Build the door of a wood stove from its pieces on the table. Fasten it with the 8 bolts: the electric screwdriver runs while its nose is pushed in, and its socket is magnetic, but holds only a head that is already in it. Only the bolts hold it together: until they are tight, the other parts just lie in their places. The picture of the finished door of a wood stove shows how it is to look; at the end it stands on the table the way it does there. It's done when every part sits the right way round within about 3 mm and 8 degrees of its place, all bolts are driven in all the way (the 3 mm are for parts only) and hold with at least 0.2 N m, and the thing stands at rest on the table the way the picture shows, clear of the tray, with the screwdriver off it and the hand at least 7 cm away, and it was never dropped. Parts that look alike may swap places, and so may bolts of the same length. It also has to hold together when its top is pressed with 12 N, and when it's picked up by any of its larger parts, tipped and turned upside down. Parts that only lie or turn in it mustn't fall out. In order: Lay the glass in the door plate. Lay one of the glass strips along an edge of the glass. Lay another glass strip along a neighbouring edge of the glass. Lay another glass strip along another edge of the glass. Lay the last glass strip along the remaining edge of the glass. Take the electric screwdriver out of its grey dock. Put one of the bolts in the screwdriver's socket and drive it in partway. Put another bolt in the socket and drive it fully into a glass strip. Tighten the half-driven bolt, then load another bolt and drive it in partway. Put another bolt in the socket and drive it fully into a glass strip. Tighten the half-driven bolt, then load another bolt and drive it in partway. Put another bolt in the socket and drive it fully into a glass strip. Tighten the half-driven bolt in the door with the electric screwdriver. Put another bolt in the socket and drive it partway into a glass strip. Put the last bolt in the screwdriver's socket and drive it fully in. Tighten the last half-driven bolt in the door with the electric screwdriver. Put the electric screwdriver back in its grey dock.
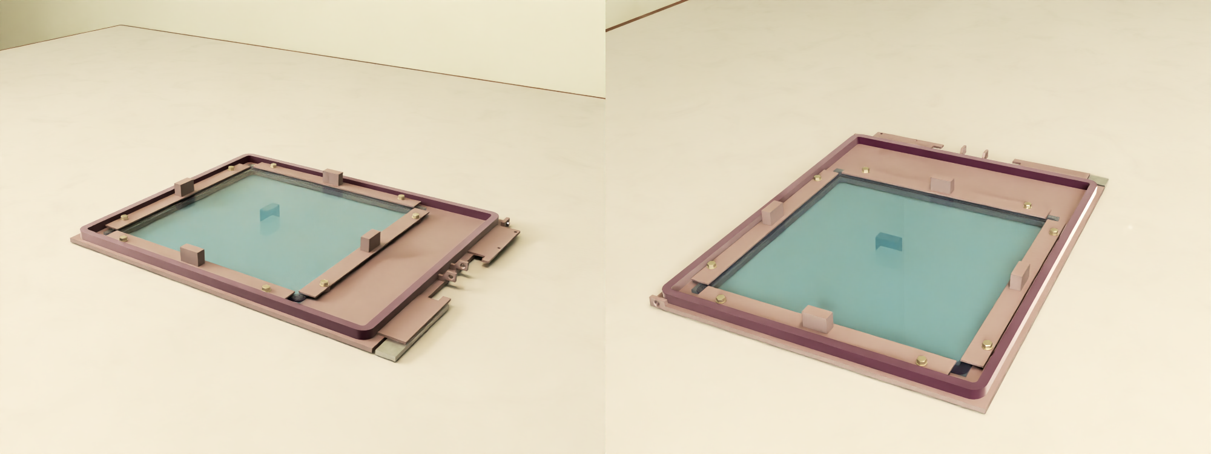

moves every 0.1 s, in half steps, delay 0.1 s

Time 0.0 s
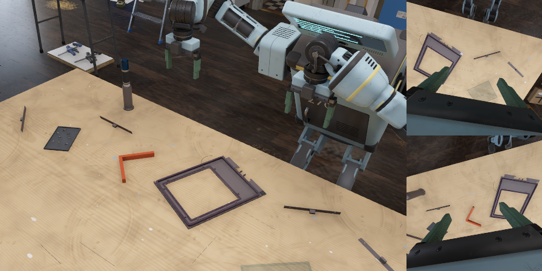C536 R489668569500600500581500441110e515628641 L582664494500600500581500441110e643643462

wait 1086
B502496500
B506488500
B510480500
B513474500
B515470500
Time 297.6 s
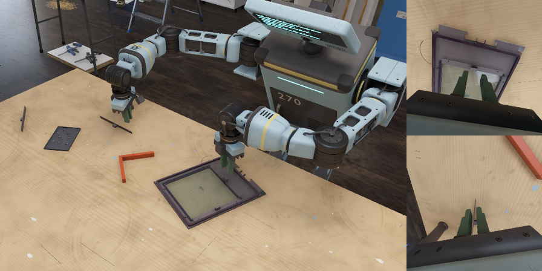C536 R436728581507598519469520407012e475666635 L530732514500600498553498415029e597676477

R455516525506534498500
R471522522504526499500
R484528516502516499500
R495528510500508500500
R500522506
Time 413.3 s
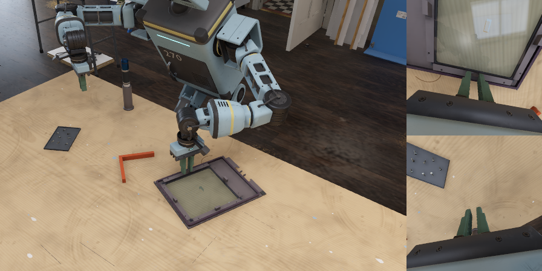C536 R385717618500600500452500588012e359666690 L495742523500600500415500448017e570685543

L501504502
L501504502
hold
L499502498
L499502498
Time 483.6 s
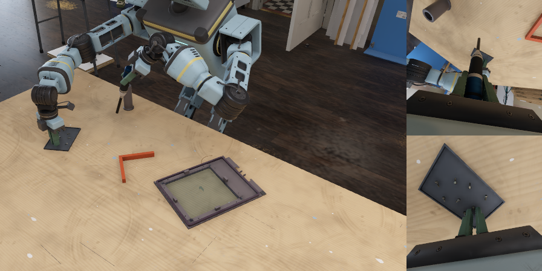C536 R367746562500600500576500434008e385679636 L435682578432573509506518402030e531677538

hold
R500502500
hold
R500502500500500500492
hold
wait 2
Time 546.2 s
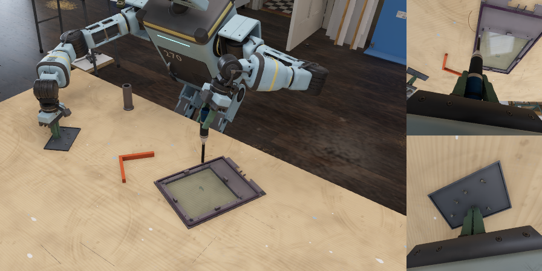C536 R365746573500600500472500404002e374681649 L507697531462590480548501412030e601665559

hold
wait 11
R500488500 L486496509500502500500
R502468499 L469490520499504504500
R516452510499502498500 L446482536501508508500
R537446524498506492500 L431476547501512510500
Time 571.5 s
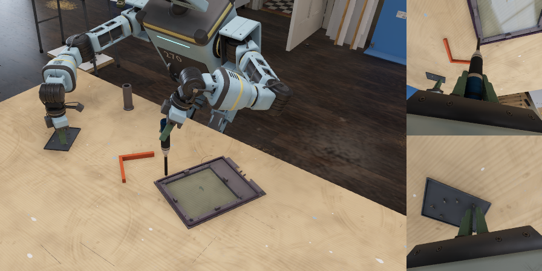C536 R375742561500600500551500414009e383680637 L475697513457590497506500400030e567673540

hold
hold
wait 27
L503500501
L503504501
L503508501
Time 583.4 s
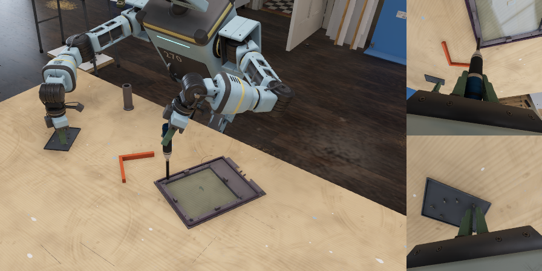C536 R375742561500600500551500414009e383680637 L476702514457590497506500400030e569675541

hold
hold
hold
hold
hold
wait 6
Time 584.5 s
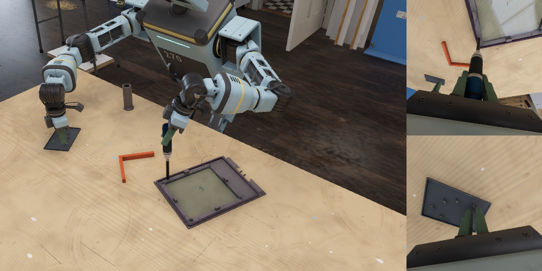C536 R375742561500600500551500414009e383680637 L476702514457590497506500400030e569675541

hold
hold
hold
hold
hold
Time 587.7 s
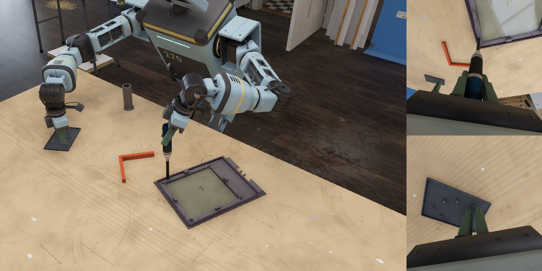C536 R375742561500600500551500414009e383680637 L476702514457590497506500400030e569675541

hold
hold
hold
hold
hold
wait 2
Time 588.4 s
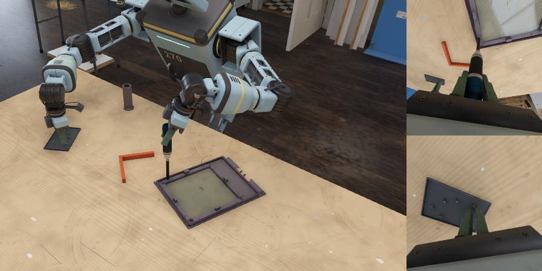C536 R375742561500600500551500414009e383680637 L476702514457590497506500400030e569675541

hold
hold
hold
hold
hold
hold
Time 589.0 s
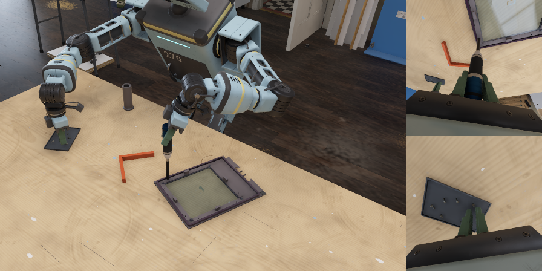C536 R375742561500600500551500414009e383680637 L476702514457590497506500400030e569675541

hold
hold
hold
hold
hold
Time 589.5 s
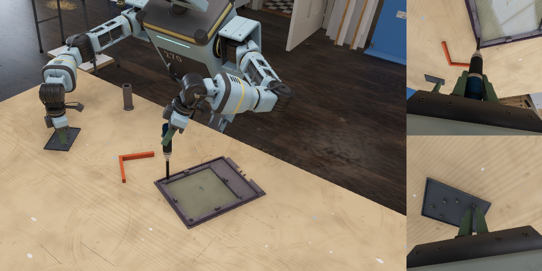C536 R375742561500600500551500414009e383680637 L476702514457590497506500400030e569675541

hold
hold
hold
hold
hold
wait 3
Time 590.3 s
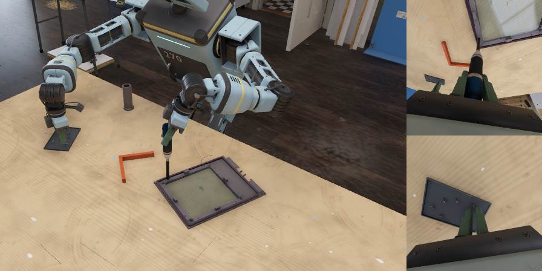C536 R375742561500600500551500414009e383680637 L476702514457590497506500400030e569675541

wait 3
R500504500500498500500 L501502502
R500510500 L501506502
R502512499500496500500 L500510500
R501510497500494500500 L500512500
R499510498500494500500 L500512500
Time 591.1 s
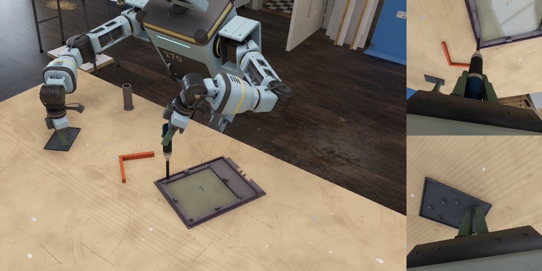C536 R376744561500600500553500415009e383681637 L476702514457590497506500400030e569675541

R498510501500496500500 L500512500
R500508500
R500506500
hold
R499502498
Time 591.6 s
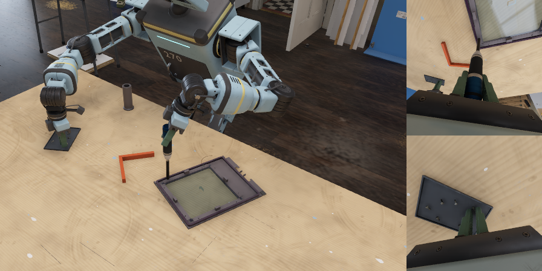C536 R375746561500600500555500417009e384682637 L476702514457590497506500400030e569675541

hold
L500512500
R499502498500500500491
hold
hold
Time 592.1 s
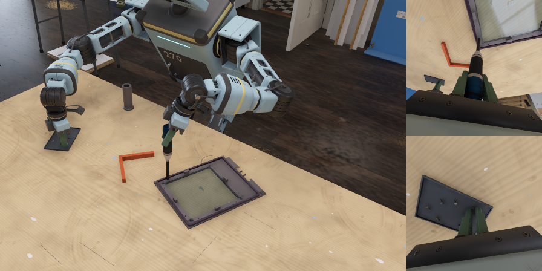C536 R375746561500600500555500417003e384682636 L476703514457590497506500400030e569675541

R500502500
hold
hold
hold
hold
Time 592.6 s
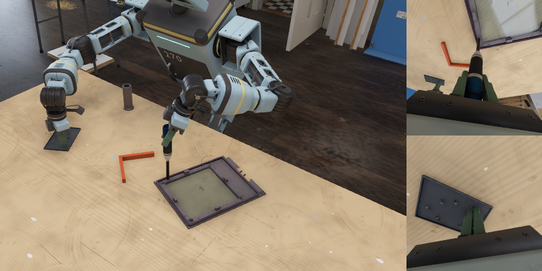C536 R375746561500600500555500417002e384682637 L476703514457590497506500400030e569675541

hold
hold
hold
L500512500
hold
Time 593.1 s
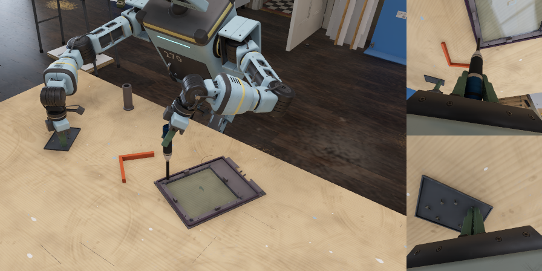C536 R375746561500600500555500417002e384682637 L476703514457590497506500400030e569675541

hold
hold
hold
hold
hold
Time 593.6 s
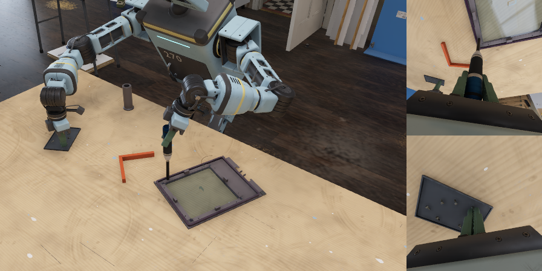C536 R375746561500600500555500417002e384682637 L476703514457590497506500400030e570675541

hold
hold
L500512500
hold
hold
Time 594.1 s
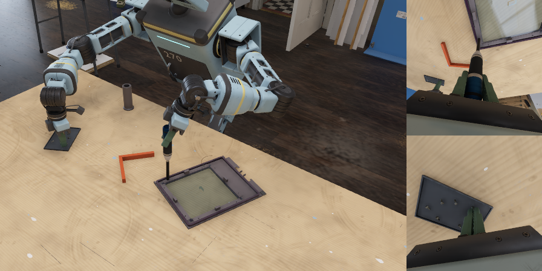C536 R375746561500600500555500417002e384682637 L476703514457590497506500400030e570675541

hold
hold
hold
hold
hold
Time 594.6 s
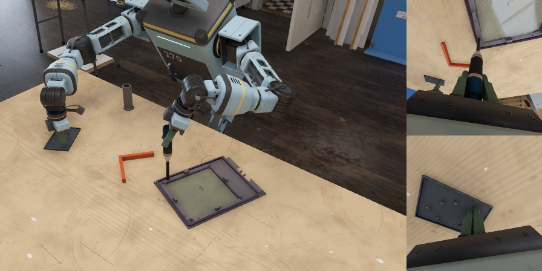C536 R375746561500600500555500417002e384682637 L476703514457590497506500400030e570675541

hold
hold
hold
hold
hold
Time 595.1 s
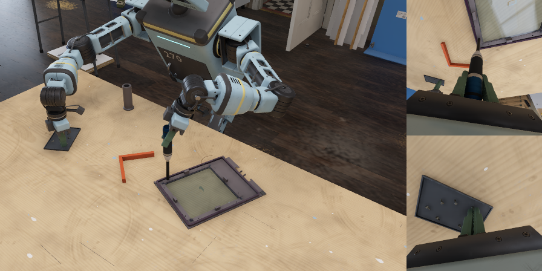C536 R375746561500600500555500417002e384682637 L476703514457590497506500400030e570675541

hold
hold
hold
L498506501
L498498501
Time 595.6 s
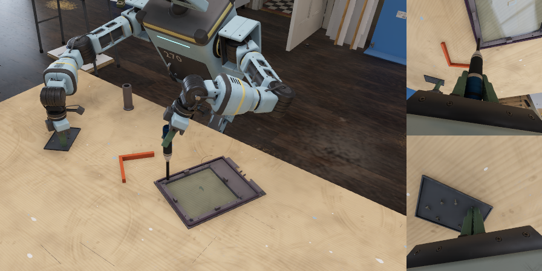C536 R375746561500600500555500417002e384682637 L476703514457590497506500400030e570675541

L500492500
L500488500
L500484500
L500482500
hold
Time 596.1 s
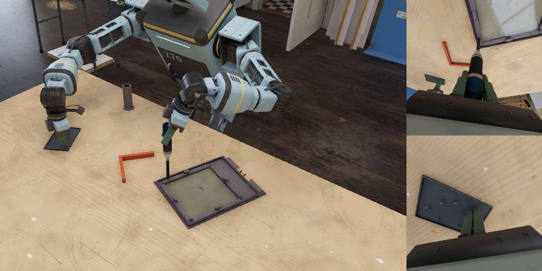C536 R375746561500600500555500417002e384682637 L476701514457590497506500400030e569675541

hold
hold
hold
hold
hold
L500498500
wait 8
L503492501
L508478504e506484500
L521470514
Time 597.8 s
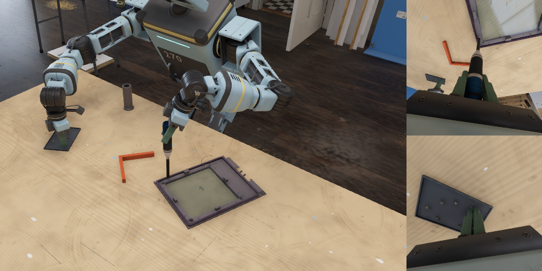C536 R375746561500600500555500417002e384682637 L476699514457590497506500400030e569674540

L547476529
L568488541
L578496547
L576500547
L569500545
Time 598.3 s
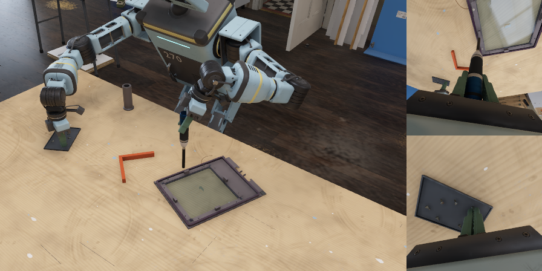C536 R375746560500600500555500417002e384682637 L492695523457590497506500400030e583671546

L561500539
L550500530
L537504524
L524508516
L513508508
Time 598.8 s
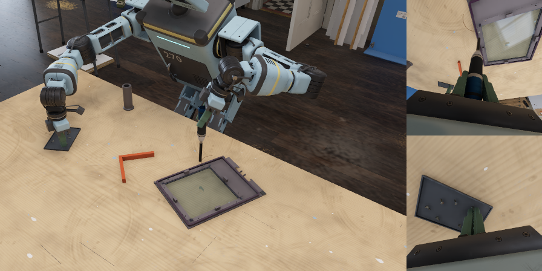C536 R375746560500600500555500417002e384682637 L505696532457590497506500400030e598667557

hold
hold
L500500500
hold
hold
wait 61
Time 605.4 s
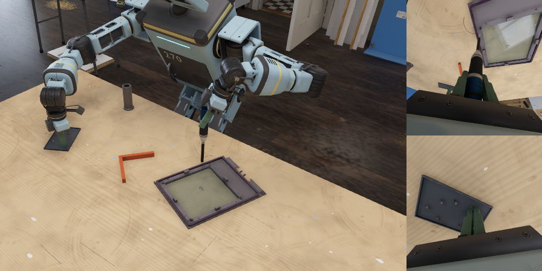C536 R375746560500600500555500417002e384682637 L506697533457590497506500400030e600667559

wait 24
L500500500
L502504499
L504510501
L505510503
L505508503
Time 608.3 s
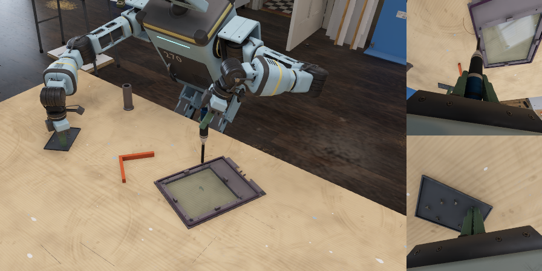C536 R375746560500600500555500417002e384682637 L507698533457590497506500400030e601667559

L506508500
L504508499
L502506499
L500506500
L500506500
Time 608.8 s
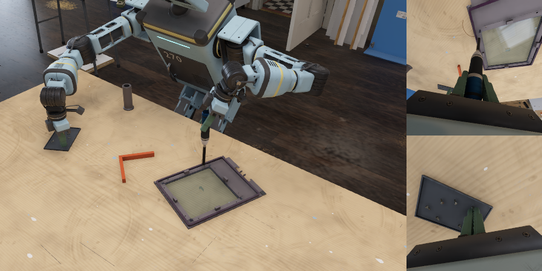C536 R375746560500600500555500417002e384682637 L508701533457590497506500400030e602666560

L500506500
L501508502
L501510502
L500510500
L500512500
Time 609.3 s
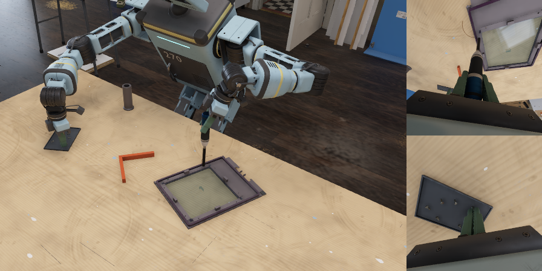C536 R375746560500600500555500417002e384682637 L508702533457590497506499400030e603666561

L500512500
hold
L500510500
hold
hold
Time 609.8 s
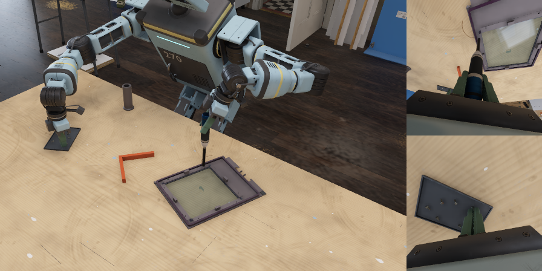C536 R375746561500600500555500417002e384682637 L508703533457590497506499400030e603666561

hold
hold
L499510498
hold
hold
